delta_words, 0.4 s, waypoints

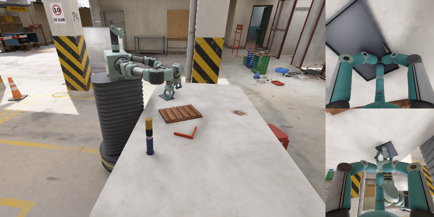R 101 522 1393, -4 82 57, -89 -29 35, 14, tips 0 -15 133, 13 7 133, -13 8 133. L 67 700 1557, 5 100 2, 82 -5 57, 12, tips 0 14 132, 12 -7 132, -12 -7 132. Base. Camera 702, 0 47 88, 100 0 0

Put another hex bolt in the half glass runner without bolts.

R right 0 open 1t500501500i500500500m500500500 L down 2 near 1 tipaway 0 close 12t500495498i495503497m506502497 B500500500
